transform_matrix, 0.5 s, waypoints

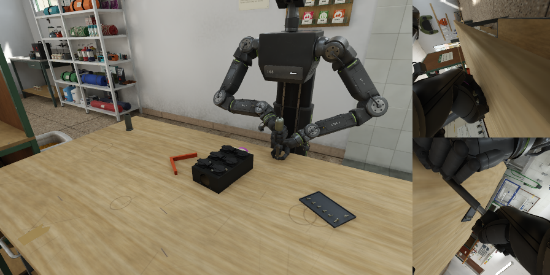R 456 113 117, 93 15 -35, -22 96 -18, 0, tips 31 55 86, 16 29 61, 5 26 63, -7 23 60, -18 23 59. L 382 98 5, 85 1 -53, -1 100 0, 0, tips 15 -34 90, 16 -45 91, 6 -38 53, -9 -37 47, -18 -35 43. Base. Camera 1338 426 577, -72 -55 -42, -59 81 -5
right matrix: -0.307 -0.219 0.926 0.456 -0.241 0.959 0.147 0.113 -0.920 -0.179 -0.348 0.117; gripper: 0.000; thumb: 0.031 0.055 0.086; index: 0.016 0.029 0.061; middle: 0.005 0.026 0.063; ring: -0.007 0.023 0.060; little: -0.018 0.023 0.059
left matrix: -0.532 -0.014 0.847 0.382 -0.009 1.000 0.011 0.098 -0.847 -0.002 -0.532 0.005; gripper: 0.000; thumb: 0.015 -0.034 0.090; index: 0.016 -0.045 0.091; middle: 0.006 -0.038 0.053; ring: -0.009 -0.037 0.047; little: -0.018 -0.035 0.043
base: 0.000 0.000 0.000

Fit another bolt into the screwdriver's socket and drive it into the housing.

right matrix: -0.304 -0.217 0.928 0.454 -0.243 0.959 0.145 0.113 -0.921 -0.181 -0.344 0.116; thumb: 0.027 0.058 0.084; index: 0.014 0.036 0.042; middle: 0.005 0.038 0.046; ring: -0.009 0.037 0.042; little: -0.019 0.035 0.038
left matrix: -0.532 -0.014 0.847 0.382 -0.009 1.000 0.011 0.098 -0.847 -0.002 -0.532 0.004; thumb: 0.017 -0.040 0.087; index: 0.017 -0.040 0.089
